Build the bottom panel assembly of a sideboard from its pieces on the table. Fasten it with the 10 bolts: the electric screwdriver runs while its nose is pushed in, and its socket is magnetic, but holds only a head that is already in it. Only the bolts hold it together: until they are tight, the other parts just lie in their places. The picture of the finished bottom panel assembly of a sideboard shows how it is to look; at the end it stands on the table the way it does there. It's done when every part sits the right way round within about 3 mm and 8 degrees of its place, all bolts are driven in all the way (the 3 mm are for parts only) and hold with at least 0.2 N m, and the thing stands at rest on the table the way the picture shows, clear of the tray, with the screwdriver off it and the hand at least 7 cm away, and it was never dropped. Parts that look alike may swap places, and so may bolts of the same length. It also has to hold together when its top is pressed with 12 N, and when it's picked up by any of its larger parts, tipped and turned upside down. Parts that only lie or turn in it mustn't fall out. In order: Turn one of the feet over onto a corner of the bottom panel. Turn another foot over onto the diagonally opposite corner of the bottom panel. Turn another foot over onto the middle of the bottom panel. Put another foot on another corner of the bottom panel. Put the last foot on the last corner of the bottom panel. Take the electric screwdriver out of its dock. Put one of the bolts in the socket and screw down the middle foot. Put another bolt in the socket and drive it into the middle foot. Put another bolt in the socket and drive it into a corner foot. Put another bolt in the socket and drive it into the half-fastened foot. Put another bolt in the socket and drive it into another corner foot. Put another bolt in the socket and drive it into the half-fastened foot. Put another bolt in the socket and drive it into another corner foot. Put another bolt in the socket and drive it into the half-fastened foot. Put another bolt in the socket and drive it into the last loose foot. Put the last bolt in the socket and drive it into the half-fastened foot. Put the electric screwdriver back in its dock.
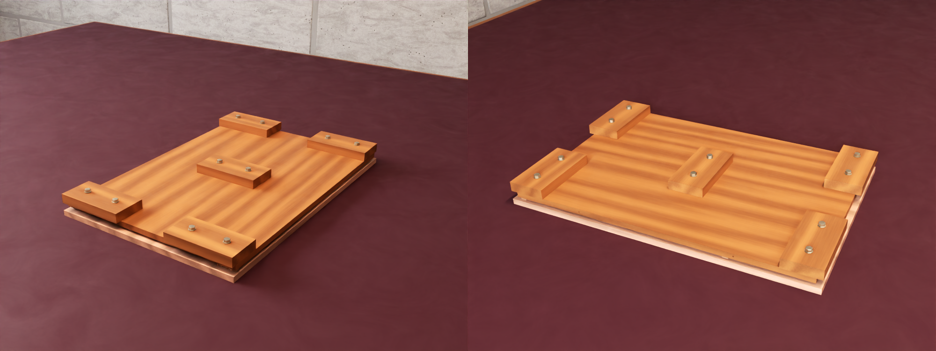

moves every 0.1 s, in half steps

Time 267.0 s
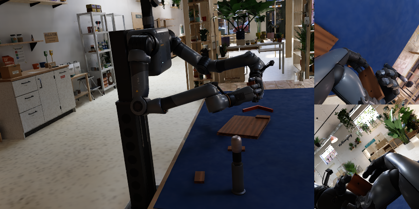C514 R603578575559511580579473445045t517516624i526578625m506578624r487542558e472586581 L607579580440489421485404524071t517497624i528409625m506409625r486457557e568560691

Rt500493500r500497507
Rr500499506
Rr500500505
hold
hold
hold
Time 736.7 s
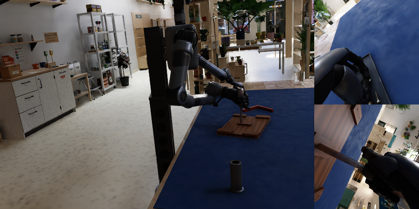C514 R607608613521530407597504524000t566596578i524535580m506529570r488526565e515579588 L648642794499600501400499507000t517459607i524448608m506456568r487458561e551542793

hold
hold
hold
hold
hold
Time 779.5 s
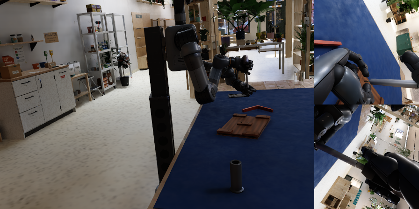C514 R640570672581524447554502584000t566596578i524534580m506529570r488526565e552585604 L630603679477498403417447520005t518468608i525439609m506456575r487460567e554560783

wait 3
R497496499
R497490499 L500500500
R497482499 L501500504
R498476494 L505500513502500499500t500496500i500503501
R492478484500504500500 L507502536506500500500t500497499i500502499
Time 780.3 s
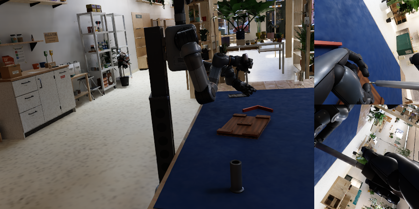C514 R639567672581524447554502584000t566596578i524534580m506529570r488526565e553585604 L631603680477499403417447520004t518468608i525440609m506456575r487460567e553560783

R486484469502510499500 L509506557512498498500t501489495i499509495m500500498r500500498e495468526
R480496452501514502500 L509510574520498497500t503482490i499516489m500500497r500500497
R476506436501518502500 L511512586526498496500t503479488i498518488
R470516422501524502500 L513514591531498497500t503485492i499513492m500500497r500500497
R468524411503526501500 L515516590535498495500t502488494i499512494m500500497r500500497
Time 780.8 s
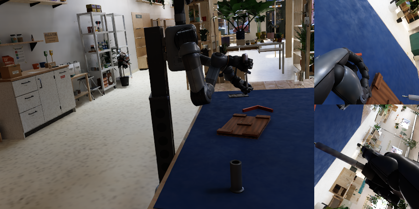C514 R634567657573525436565502576000t566596578i524534580m506529570r488526565e545586599 L634606700480519404416447507000t518458604i525447605m506456572r487460563e552547791

R467528408501526502500e448490454 L513514591536496495500t499506504i500496504m500500503r500500503
R468528410501528502500 L508514593538496494500
R467530408501528502500 L507514598538498494500
R465530408501528502500 L507516598536498495500t500503501i500498501
R465528408501528502500 L509516597537496496500
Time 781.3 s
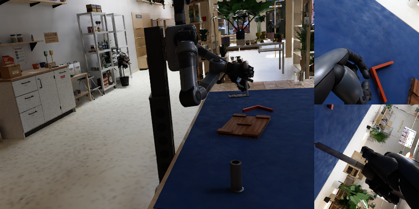C514 R625575632555526421582502558000t566596578i524534580m506529570r488526565e530582587 L636612726484552416413452487000t517463608i525444609m506456574r487460566e553528797

R465526408501528502500e451476461 L510516595536496495500
R461528408503528501500 L512518592538496494500
R459532409503528501500 L512520592539496496500
R463532409501526502500 L511520596536496495500
R468528410501526502500 L510520599536496495500
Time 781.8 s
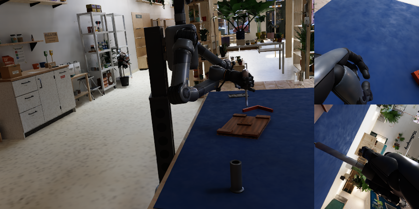C514 R614583606534528410593502536000t566596578i524534580m506529570r488526565e516574577 L639617752489578438413463469000t517464608i525444609m506456575r487460566e551520798

R466526410501528504500r500503493 L509520591538496494500
R465530408501528504500e464470478 L509518586538496494500
R466532410501526502500 L508520589536496495500
R469534418503524501500 L512520592536496495500
R474538433503520501500 L513520589538496494500
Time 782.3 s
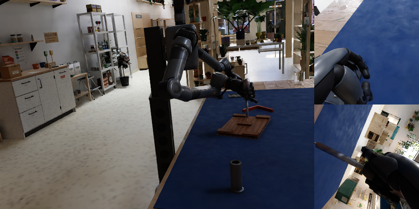C514 R605591582512529405599504513000t566596578i524534580m506529570r488526564e506566571 L642623778494595468412480456000t517464608i525444609m506456575r487460566e548524798

R481540450501514502500 L512522587536496495500
R487538471501508502500 L511526579533498496500e498538494
R491534488500504500500 L510530567528498496500
R494524496e503500501 L507532551525498497500
R496516500502502499500 L505530535516498498500
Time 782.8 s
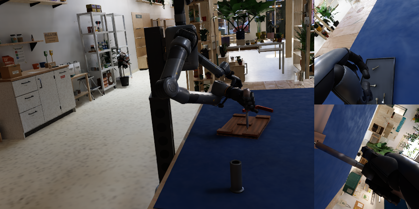C514 R601600575505529404600504506000t566596578i524534580m506529570r488526564e504565571 L644630798498600496413496450000t517464608i525444609m506456575r487460566e547534796

R496508500 L503524518508498499500
L500516506504500499500
L500506500
hold
hold
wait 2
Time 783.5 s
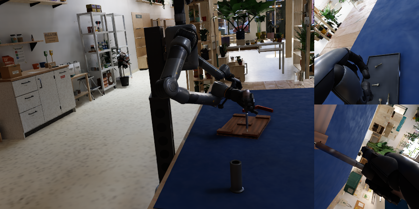C514 R601602574504529404600504505000t566596578i524534580m506529570r488526564e504564571 L645634801499600500413499450000t517464608i525444609m506456575r487460566e547539795

hold
hold
hold
hold
hold
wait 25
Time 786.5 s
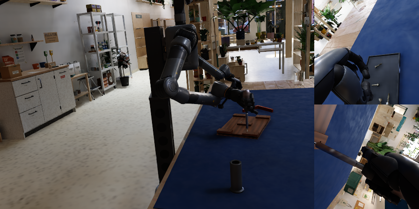C514 R601602574504529404600504505000t566596578i524534580m506529570r488526564e504564571 L645634801499600500413499450000t517464608i525444609m506456575r487460566e547539795

hold
hold
hold
hold
hold
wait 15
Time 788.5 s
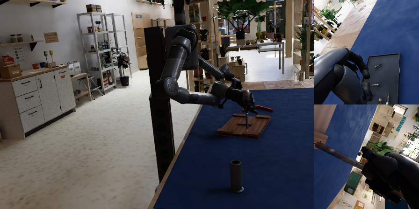C514 R601602574504529404600504505000t566596578i524534580m506529570r488526564e504564571 L645634801499600500413499450000t517464608i525444609m506456575r487460566e547539795

hold
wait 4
R499500503
hold
R497500503
R497500503
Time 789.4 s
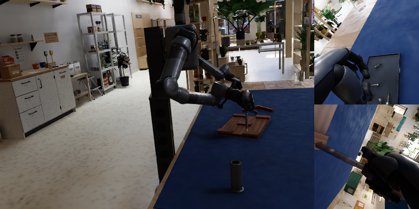C514 R600602575504529404600504505000t566596578i524534580m506529570r488526564e504565571 L645634801499600500413499450000t517464608i525444609m506456575r487460566e547539795

R497502503
R497502503
R498502501
hold
R499502498
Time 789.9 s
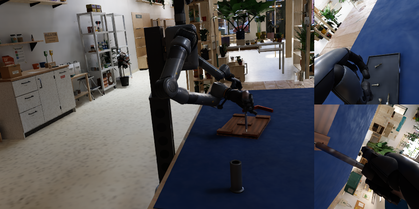C514 R600602575504529404600504505000t566596578i524534580m506529570r488526564e503565572 L645634801499600500413499450000t517464608i525444609m506456575r487460566e547539795

R498502501
hold
hold
R500500500
hold
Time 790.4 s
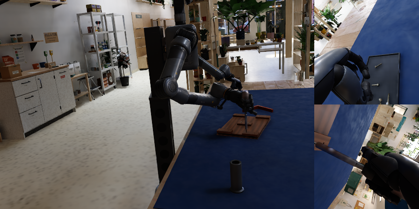C514 R600603575504529404600504505000t566596578i524534580m506529570r488526564e503565572 L645634801499600500413499450000t517464608i525444609m506456575r487460566e547539795

R500504500
R500508500m500503492
R500498500
hold
hold
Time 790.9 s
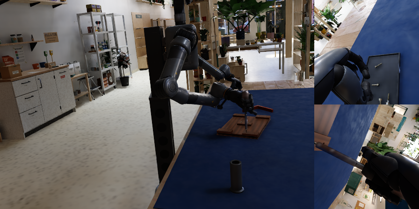C514 R600603575504530405600504505000t566596578i524534580m506529569r488526564e503565572 L645634801499600500413499450000t517464608i525444609m506456575r487460566e547539795

R500500500
hold
hold
hold
hold
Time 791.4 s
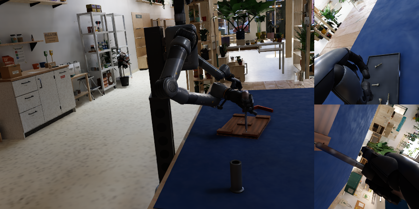C514 R600603575504530405600504505000t566596578i524534580m506529569r488526564e503565572 L645634801499600500413499450000t517464608i525444609m506456575r487460566e547539795

hold
hold
hold
hold
hold
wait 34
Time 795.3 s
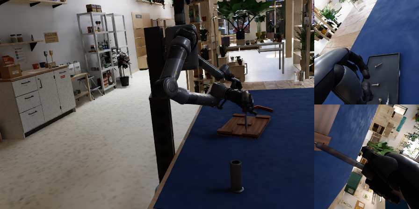C514 R600603575504530405600504505000t566596578i524534580m506529569r488526564e503565572 L645634801499600500413499450000t517464608i525444609m506456575r487460566e547539795

R501498502
hold
R500496500
R499494498
R500496496
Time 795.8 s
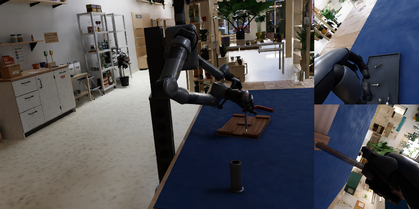C514 R600602575504529404600504505000t566596578i524534580m506529569r488526564e503565572 L645634801499600500413499450000t517464608i525444609m506456575r487460566e547539795

hold
R500502500
hold
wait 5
R498500501
hold
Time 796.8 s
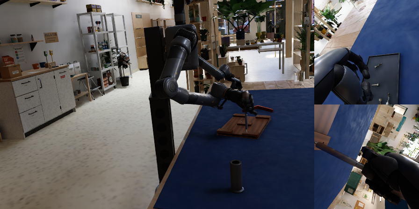C514 R600603575504529404600504505000t566596578i524534580m506529569r488526564e503565572 L645634801499600500413499450000t517464608i525444609m506456575r487460566e547539795

R500504500
R500508500
R501510502
R501510502
R500508500
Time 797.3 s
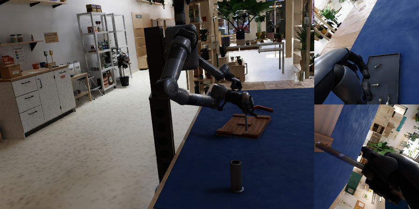C514 R600605575504529404600504505000t566596578i524534580m506529569r488526564e504565572 L645634801499600500413499450000t517464608i525444609m506456575r487460566e547539795

R500508500
R500506500
R500498500
Ri500500492r500503493
hold
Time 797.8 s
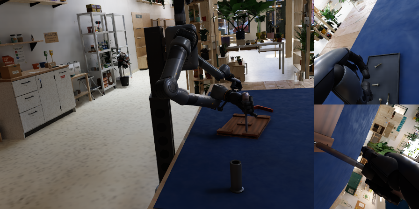C514 R600605575504530405600504505000t566596578i524534580m506529569r488526564e503565572 L645634801499600500413499450000t517464608i525444609m506456575r487460566e547539795

hold
hold
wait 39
R500500500
R498504501
R498506501
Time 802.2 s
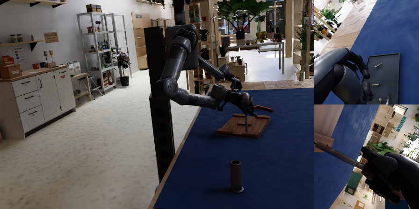C514 R600606575504529405600504505000t566596578i524534580m506529569r488526564e504565572 L645634801499600500413499450000t517464608i525444609m506456575r487460566e547539795

R498510501m500503492
hold
hold
hold
hold
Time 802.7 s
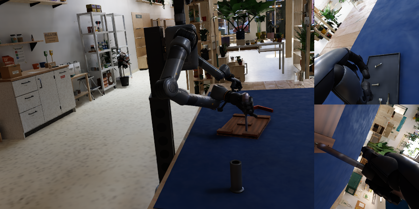C514 R600606575504530405600504505000t566596578i524534580m506529569r488526564e503565572 L645634801499600500413499450000t517464608i525444609m506456575r487460566e547539795

hold
hold
hold
Re482510526
R500506500
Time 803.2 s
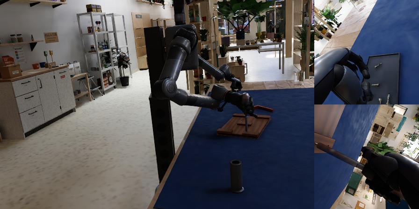C514 R600606575504530405600504505000t566596578i524534580m506529569r488526564e502566574 L645634801499600500413499450000t517464608i525444609m506456575r487460566e547539795

R498508501
hold
L502502499
Rr500503493 L500506500
R498508501 L500510500
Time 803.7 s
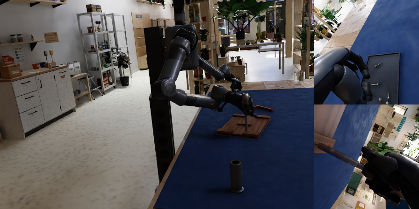C514 R600607575504530405600504506000t566596578i524534580m506529569r488526564e501567576 L644635801499600500413499450000t517464608i525444609m506456575r487460566e547539795

L499512498
L501510497500502500500
Rm500503492 L500510500
L500510500
R500508500 L499512498
